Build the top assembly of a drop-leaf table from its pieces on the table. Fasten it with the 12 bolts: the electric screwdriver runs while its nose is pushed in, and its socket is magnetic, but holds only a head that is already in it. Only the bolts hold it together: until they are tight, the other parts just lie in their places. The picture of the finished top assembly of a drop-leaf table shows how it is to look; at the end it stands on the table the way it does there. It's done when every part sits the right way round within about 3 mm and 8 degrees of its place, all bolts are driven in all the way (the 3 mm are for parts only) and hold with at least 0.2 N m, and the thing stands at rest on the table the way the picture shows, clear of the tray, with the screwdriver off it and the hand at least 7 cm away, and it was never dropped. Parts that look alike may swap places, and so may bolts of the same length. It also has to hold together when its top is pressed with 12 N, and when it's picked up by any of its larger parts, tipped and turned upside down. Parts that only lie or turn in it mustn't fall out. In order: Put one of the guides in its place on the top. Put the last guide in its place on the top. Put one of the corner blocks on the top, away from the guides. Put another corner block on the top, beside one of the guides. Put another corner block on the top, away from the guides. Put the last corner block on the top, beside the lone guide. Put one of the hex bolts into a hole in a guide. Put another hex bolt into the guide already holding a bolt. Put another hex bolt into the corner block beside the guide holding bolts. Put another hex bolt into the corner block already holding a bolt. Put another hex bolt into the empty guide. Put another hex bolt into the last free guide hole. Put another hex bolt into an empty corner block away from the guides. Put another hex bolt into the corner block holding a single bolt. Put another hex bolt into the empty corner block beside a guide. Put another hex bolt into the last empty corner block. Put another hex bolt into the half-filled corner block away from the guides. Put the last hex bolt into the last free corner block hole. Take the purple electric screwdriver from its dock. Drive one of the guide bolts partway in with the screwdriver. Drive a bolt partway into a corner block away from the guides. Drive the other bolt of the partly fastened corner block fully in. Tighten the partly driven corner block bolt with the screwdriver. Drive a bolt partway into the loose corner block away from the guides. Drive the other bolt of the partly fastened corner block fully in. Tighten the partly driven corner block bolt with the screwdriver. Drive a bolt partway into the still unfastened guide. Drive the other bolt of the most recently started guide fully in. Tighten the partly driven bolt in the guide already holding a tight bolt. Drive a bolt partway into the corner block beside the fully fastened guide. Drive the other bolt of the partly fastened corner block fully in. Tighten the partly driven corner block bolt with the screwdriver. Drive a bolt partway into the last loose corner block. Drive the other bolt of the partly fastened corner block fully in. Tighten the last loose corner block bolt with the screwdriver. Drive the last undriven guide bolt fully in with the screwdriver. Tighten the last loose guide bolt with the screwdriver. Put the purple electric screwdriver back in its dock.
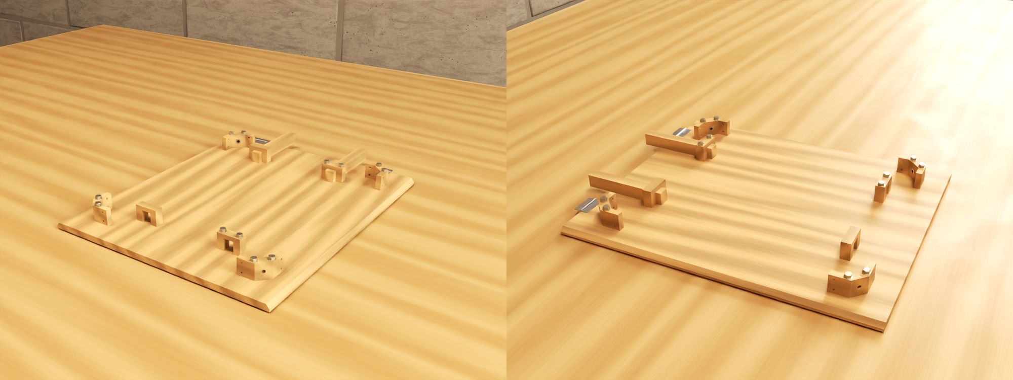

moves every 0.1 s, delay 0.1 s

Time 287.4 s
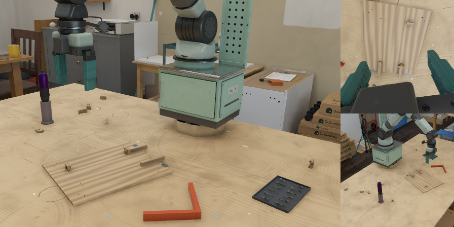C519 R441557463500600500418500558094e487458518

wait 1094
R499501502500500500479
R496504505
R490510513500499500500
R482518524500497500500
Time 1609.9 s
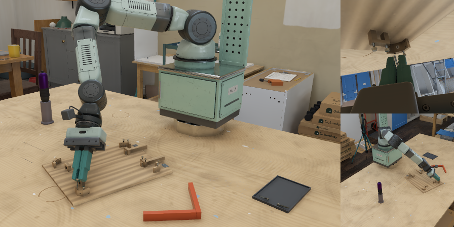C519 R446611439495573431598490482006e440511537

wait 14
R500501500
R500502500
R500503500
hold
R500502500
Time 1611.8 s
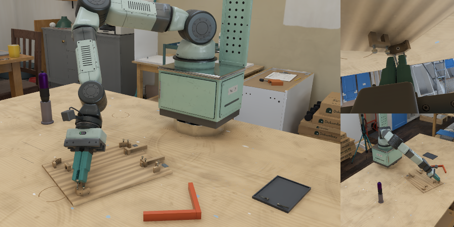C519 R446611439495573431598490482006e440511537

R500503500
hold
hold
hold
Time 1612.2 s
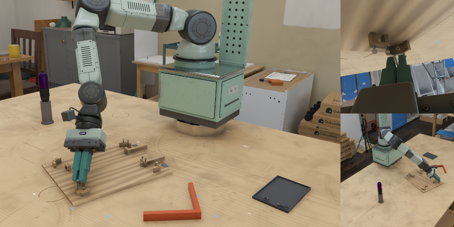C519 R446612439495572431598490482006e439512537

hold
R500502500
hold
hold
hold
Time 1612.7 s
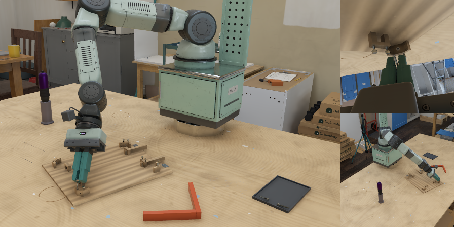C519 R446612439495572431598490482006e440512537

hold
hold
Re497507505
hold
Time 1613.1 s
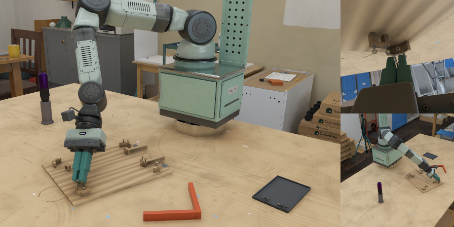C519 R446612439495572431598490482006e440512537

hold
hold
hold
hold
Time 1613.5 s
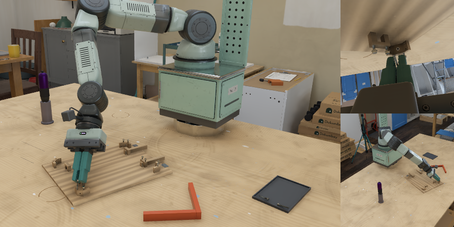C519 R446612439495572431598490482006e439514539

hold
R500501501
R500499501
R499498500
R500497500
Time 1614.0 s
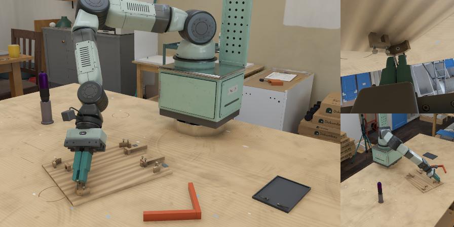C519 R446611439495573431598490482006e439513539

R500498500
hold
hold
hold
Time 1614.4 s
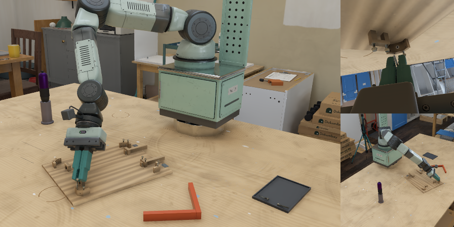C519 R446611439495573432598490482006e439513538

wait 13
R500497500
R500492500
R501490506
R502492516501500500500
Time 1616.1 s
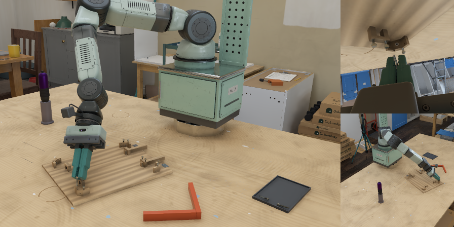C519 R446609439495573431598490482006e439511539

R502495521
R502498520501501501500
R502500515
R501500510
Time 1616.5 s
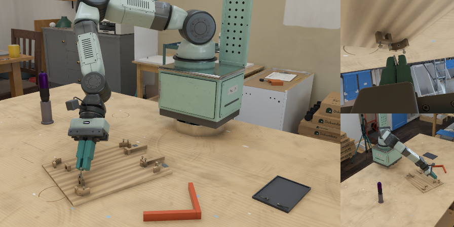C519 R447607447494573432598491481006e438508544

R500500505
hold
hold
hold
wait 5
